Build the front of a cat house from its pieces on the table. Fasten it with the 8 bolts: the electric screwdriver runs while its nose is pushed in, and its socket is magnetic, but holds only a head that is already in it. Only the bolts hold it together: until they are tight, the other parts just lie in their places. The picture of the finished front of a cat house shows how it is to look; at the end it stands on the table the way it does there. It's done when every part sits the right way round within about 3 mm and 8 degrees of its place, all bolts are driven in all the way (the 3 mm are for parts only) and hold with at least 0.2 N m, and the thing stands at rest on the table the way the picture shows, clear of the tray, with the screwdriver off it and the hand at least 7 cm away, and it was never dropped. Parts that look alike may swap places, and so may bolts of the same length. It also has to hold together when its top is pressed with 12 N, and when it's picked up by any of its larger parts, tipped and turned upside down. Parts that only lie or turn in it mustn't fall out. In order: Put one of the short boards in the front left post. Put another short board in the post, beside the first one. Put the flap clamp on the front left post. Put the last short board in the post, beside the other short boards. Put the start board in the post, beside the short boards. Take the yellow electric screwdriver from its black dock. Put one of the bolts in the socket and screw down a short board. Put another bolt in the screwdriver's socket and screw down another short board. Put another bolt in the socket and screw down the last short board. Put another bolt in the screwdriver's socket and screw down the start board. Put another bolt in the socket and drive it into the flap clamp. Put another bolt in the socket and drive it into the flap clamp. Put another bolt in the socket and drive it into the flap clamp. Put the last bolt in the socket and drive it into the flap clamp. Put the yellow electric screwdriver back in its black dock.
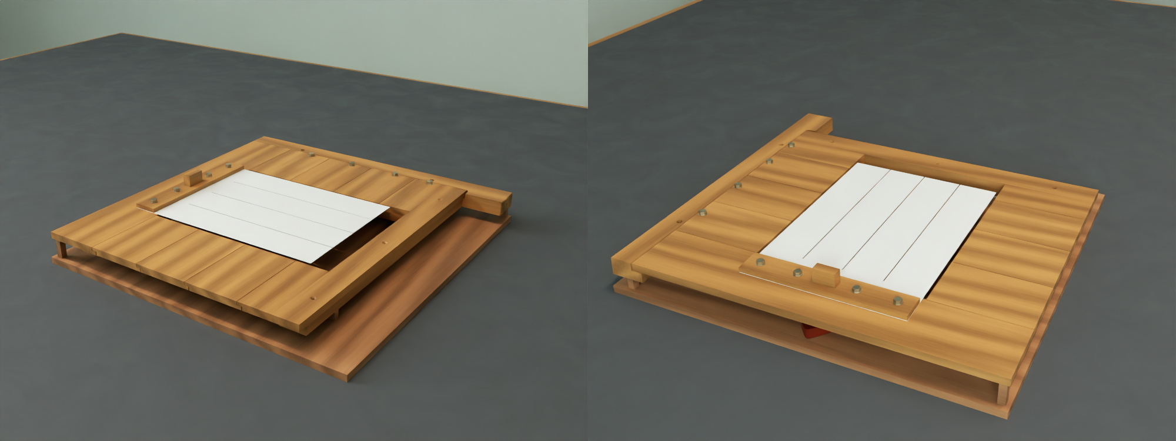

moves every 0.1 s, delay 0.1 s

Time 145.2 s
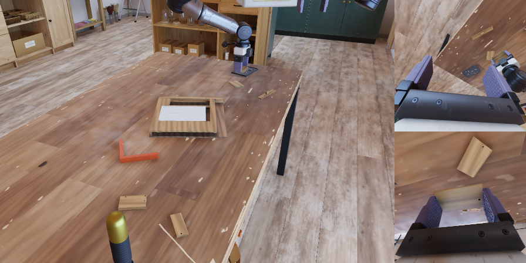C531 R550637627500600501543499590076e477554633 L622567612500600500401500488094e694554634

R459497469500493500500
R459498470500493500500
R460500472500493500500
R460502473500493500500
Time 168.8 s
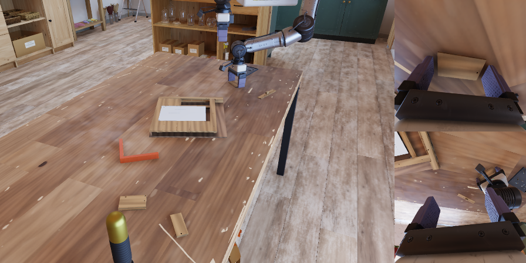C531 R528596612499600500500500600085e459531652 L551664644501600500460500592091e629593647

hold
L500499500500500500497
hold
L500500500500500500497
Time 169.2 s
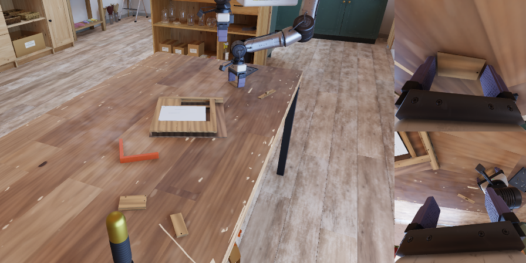C531 R528596612499600500500500600085e459531652 L551664644501600500460500592085e630593646

hold
L500500500500500500497
hold
L500500500500500500497
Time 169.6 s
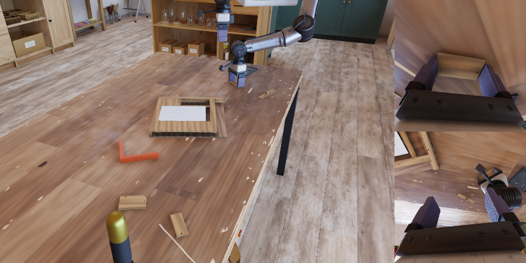C531 R528596612499600500500500600085e459531652 L551664644501600500460500592079e629593647

hold
L500500500500500500497
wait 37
L499498500
L500495500
L500487497
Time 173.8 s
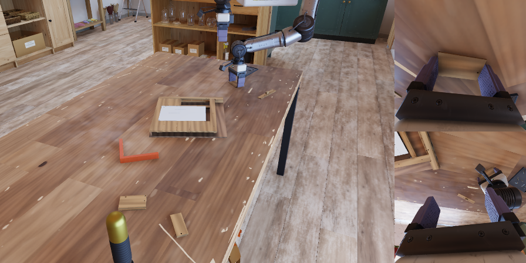C531 R528596612499600500500500600085e459531652 L551663644501600500460500592076e630593646

L502481493
L507479485500498500500
L513480477500497500500
R501500500 L517480470500497500500
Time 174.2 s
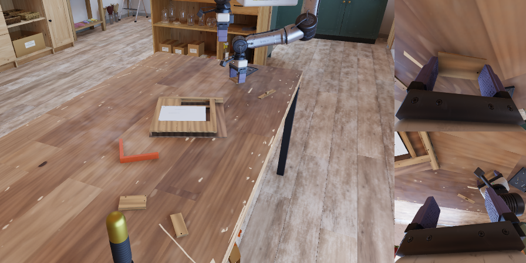C531 R528596612499600500500500600085e459531652 L553655639500600500458500591076e634589642

L518482467500497500500
L519483467500496500500
L518484469501496500500e515486489
L514489475
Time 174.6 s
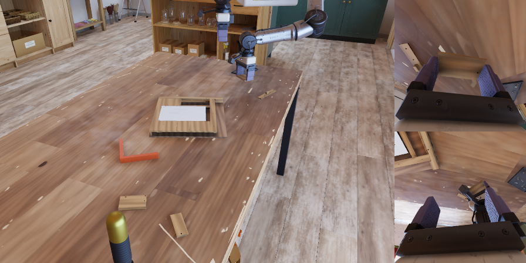C531 R528596612499600500500500600085e459531652 L562647626500600500453500588076e642583637

L509494483500498500500
L504497493
L501499498
hold
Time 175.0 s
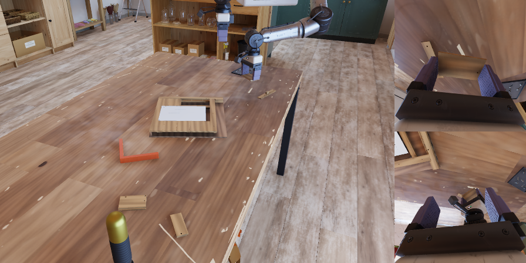C531 R528596613499600500500500600085e459531652 L565644619500600501451500587076e644581636

hold
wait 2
B503499497
B510495490
B519489480
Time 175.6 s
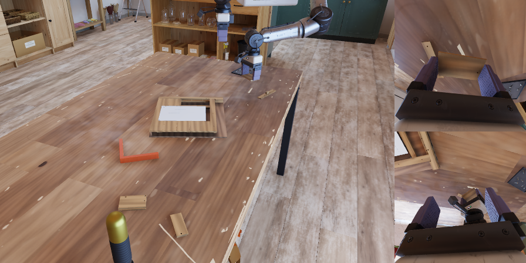C531 R527596612500600500501500600085e457531652 L565645619500600501452500588076e642581633

B528483470
B537479461
B545477454
B552476449
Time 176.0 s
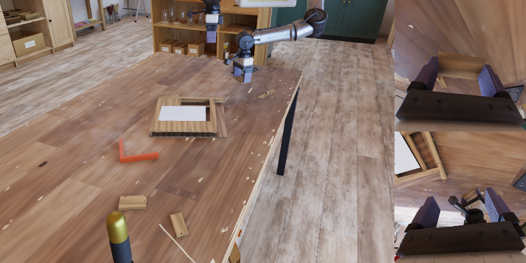C531 R510596605499600500511500599085e444531652 L548645608500600500461500592076e625581612

B557476444
B560477441
B562479441
B561483443
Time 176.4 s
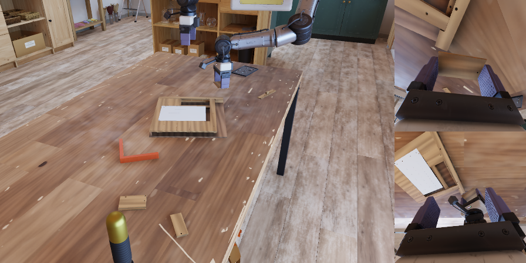C531 R483596595499600500528500596085e426531652 L521645591500600500477500597076e597581581

B558487446
B554490449
B548493455
B539496463
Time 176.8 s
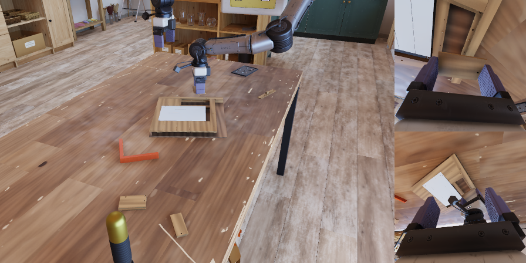C531 R461596587500600500543500590085e415531653 L497645577501600500494500600076e572581556

B529498473
B519499482
B509499492
hold
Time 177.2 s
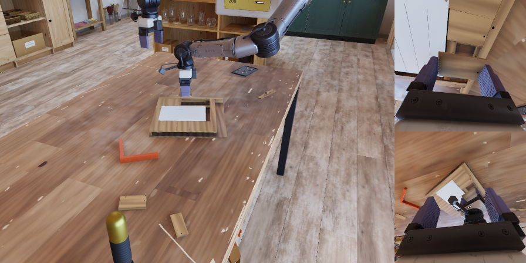C531 R451596584500600500550500587085e411531654 L487644572501600500501500600076e563581547

hold
hold
hold
hold
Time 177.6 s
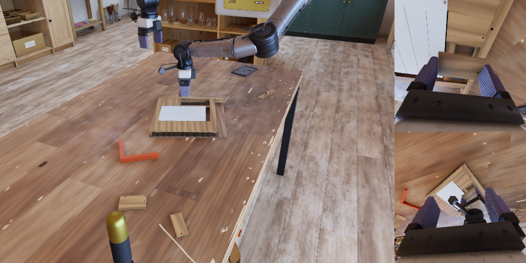C531 R452596585500600500550500587085e411531654 L487645572501600500501500600076e563581548

hold
hold
hold
hold
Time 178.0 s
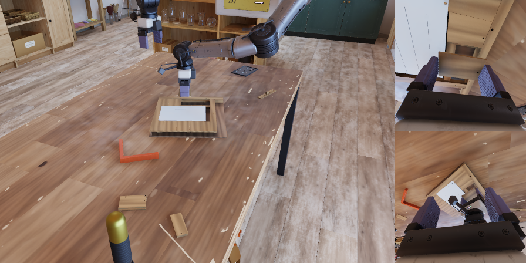C531 R451596585500600500550500587085e411531653 L487645572500600500501500600076e563581548

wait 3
L500501500
L502508503
L503516506500501500500
L503513505
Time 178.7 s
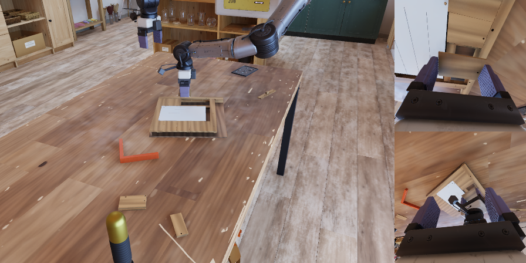C531 R451596585500600500550500587085e411531653 L487647573500600500501500600076e563583549

hold
hold
hold
hold
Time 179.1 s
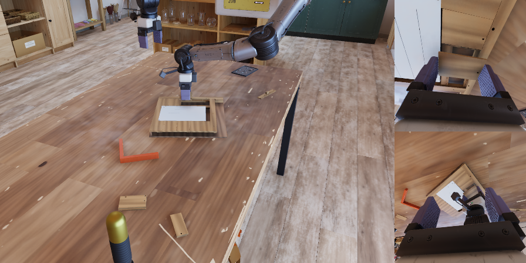C531 R451596585500600500550500587085e411531653 L488649574501600500502500600076e564584549

hold
hold
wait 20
L500501500
L501506499
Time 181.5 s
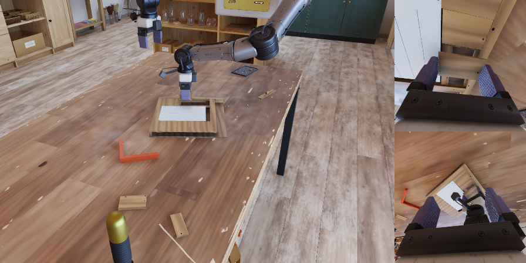C531 R451596585500600500550500587085e411531653 L488649574500600500502500600076e564584549

L502512498
L502514498
L502513499
L501509501
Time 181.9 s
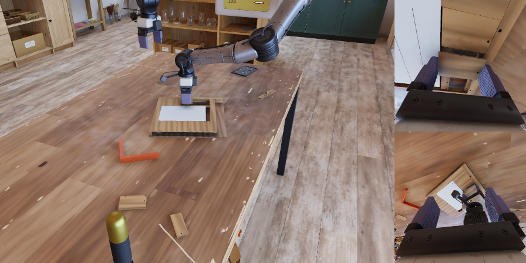C531 R451596585500600500550500587085e411531653 L489655573501600500502500600076e564586550

L500505501
L500502501
L500501501
L500501501
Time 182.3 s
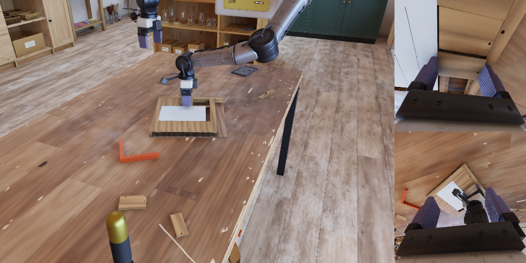C531 R451596585500600500550500587085e411531653 L489656574500600500502500600076e564587551

L499501501
L499501500
L499501500
L499501500
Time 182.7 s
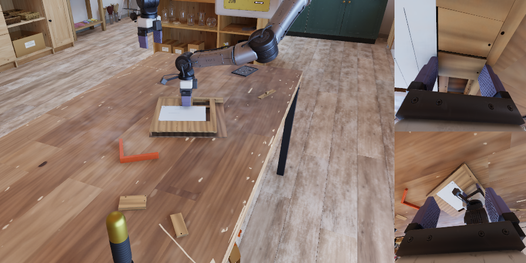C531 R451596585500600500550500587085e411531653 L489657574500600500502500600076e564587552

hold
hold
L500500500500500500509
hold
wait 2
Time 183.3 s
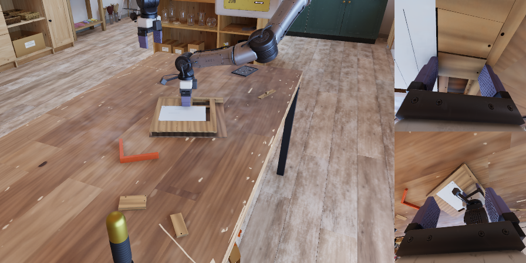C531 R451596585500600500550500587085e411531653 L488657574500600500502500600082e564587552

hold
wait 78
L500499500
L500495500
L501489498
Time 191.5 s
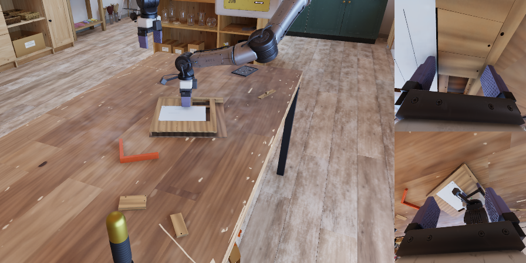C531 R451596585500600500550500587085e411531653 L488656574501600500502500600085e564587551

L503480494
L507474488
L516474479e517484477
L524478472
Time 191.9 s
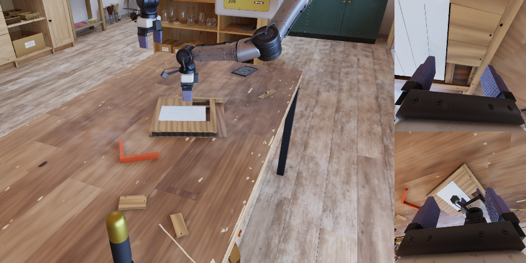C531 R451596585500600500550500587085e411531653 L492646569500600500502500600085e568582544

L530481466
R503501499500498500475 L533483465
R509503497500494500500 L534483465
R518506493500489500500 L534482467
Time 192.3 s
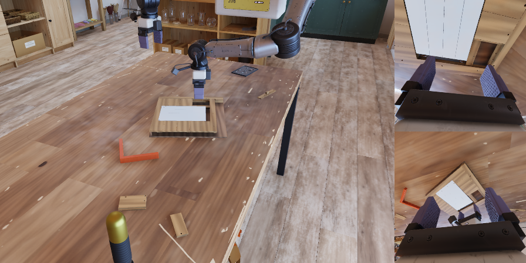C531 R453596584500600500546500589085e411531652 L506638554500600500502500600085e584577533

R530511489500481500500 L535480469e537482480
R538515487500475500500 L537479472
R542517486500472500500 L538479475
R544517486500471500500e512504450 L539480477500499500500
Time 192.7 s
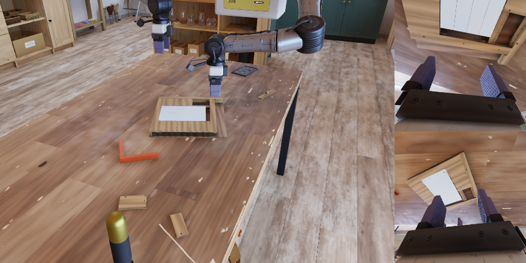C531 R468602579499600500513500599060e414533635 L523629541500600500502500600085e602569526

R544517488500470500500 L540481478
R544517491500470500500 L540481478
R546518494500470499500e521509454 L541481481
R547518497500469499500 L542480483
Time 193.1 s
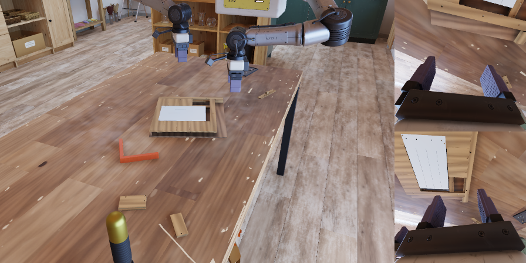C531 R488610575499600500467500595060e422536614 L541620533500600500501500600085e621562524

R546520499500469500500 L543480484
R546521501500469500500 L545480487
R546519503500469500500e533512459 L546480489
R546518505500469500500 L545480490
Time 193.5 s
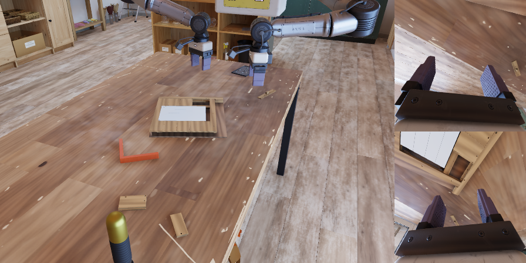C531 R509619576499600499427500569060e436542595 L560611527500600500501500600085e641555526

R548516506500469500500 L545480492
R550515508500469499500 L546481494
R547516510500469499500 L547481496
R543518512500469500500e545512471 L547482499
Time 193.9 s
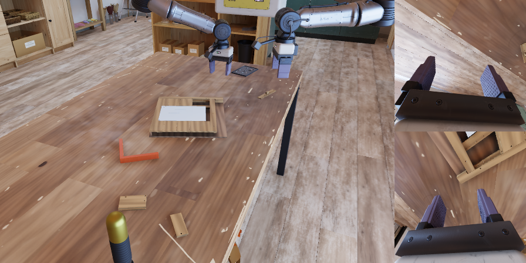C531 R530626580500600499404500527060e454548580 L581602524500600500501500600085e661548534

R542519513500469500500 L545484501e541486525
R543519516500470500500 L539486502500500500500
R544518518500471500500 L528489501
R543520521500471500500 L517496502
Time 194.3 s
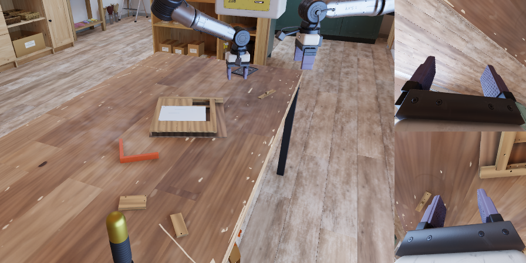C531 R549635587500600499402500481060e477554570 L598596525500600499501501600085e677543544

R540518522500471500500e547521492 L507498501
R538517522500472500500e536534501
R537515522500473500500e528545509
R533513520500477500500e523544513
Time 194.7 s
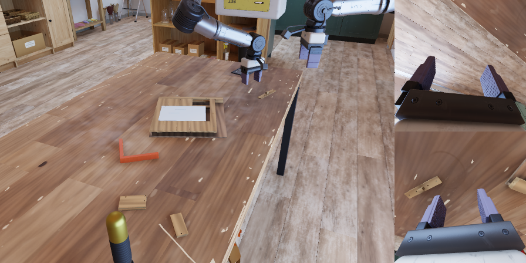C531 R566643597501600499419500441060e494569570 L600596525500600500501500600085e678543546

R524509515500484500500e516533512
R514504509500490500500e508520509
hold
R501500501
